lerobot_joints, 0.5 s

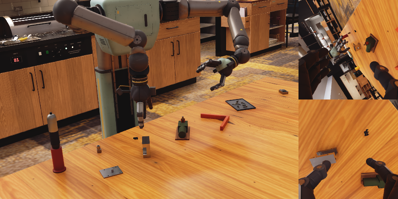R joints 108 34 -124 98 -64 12 9, 544 -213 113, -2 1 -100, -80 60 2, 71, tips 0 -45 145, 23 102 129, 0 44 147, -23 102 129. L joints 88 77 -120 110 -8 47 23, 448 187 184, 5 -96 -28, 48 27 -84, 84, tips 0 54 145, 23 -47 147, 0 -48 147, -23 -47 147. Torso joints 708. Base. Camera 1766 -872 660, -82 47 -32, 51 86 -6
{"right_j1.pos": 107.5, "right_j2.pos": 33.7, "right_j3.pos": -124.1, "right_j4.pos": 97.9, "right_j5.pos": -64.0, "right_j6.pos": 12.0, "right_j7.pos": 9.0, "right_grip.pos": 57, "right_thumb_x.pos": 0.0, "right_thumb_y.pos": -45.0, "right_thumb_z.pos": 145.4, "right_index_x.pos": 23.0, "right_index_y.pos": 102.1, "right_index_z.pos": 129.0, "right_middle_x.pos": 0.0, "right_middle_y.pos": 44.1, "right_middle_z.pos": 146.8, "right_ring_x.pos": -23.0, "right_ring_y.pos": 102.4, "right_ring_z.pos": 129.2, "left_j1.pos": 88.0, "left_j2.pos": 76.8, "left_j3.pos": -120.4, "left_j4.pos": 110.1, "left_j5.pos": -8.3, "left_j6.pos": 47.3, "left_j7.pos": 23.1, "left_grip.pos": 66, "left_thumb_x.pos": 0.0, "left_thumb_y.pos": 53.8, "left_thumb_z.pos": 144.9, "left_index_x.pos": 23.0, "left_index_y.pos": -47.4, "left_index_z.pos": 146.5, "left_middle_x.pos": 0.0, "left_middle_y.pos": -47.6, "left_middle_z.pos": 146.6, "left_ring_x.pos": -23.0, "left_ring_y.pos": -47.4, "left_ring_z.pos": 146.5, "t1.pos": 708.4, "forward.pos": 0.0, "left.pos": 0.0, "turn_left.pos": 0.0}

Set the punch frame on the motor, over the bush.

{"right_j1.pos": 104.2, "right_j2.pos": 28.0, "right_j3.pos": -126.1, "right_j4.pos": 80.6, "right_j5.pos": -62.9, "right_j6.pos": 16.9, "right_j7.pos": -7.6, "right_grip.pos": 68, "right_thumb_x.pos": 0.0, "right_thumb_y.pos": -52.3, "right_thumb_z.pos": 145.3, "right_index_x.pos": 23.0, "right_index_y.pos": 102.2, "right_index_z.pos": 129.0, "right_middle_x.pos": 0.0, "right_middle_y.pos": 51.3, "right_middle_z.pos": 146.7, "right_ring_x.pos": -23.0, "right_ring_y.pos": 102.4, "right_ring_z.pos": 130.0, "left_j1.pos": 99.3, "left_j2.pos": 76.5, "left_j3.pos": -121.7, "left_j4.pos": 118.2, "left_j5.pos": -21.1, "left_j6.pos": 33.1, "left_j7.pos": -19.1, "left_grip.pos": 42, "left_thumb_x.pos": 0.0, "left_thumb_y.pos": 34.2, "left_thumb_z.pos": 145.1, "left_index_x.pos": 23.0, "left_index_y.pos": -36.3, "left_index_z.pos": 146.5, "left_middle_x.pos": 0.0, "left_middle_y.pos": -35.2, "left_middle_z.pos": 146.6, "left_ring_x.pos": -23.0, "left_ring_y.pos": -36.3, "left_ring_z.pos": 146.5, "t1.pos": 706.8, "forward.pos": 0.0, "left.pos": -0.1, "turn_left.pos": 0.0}
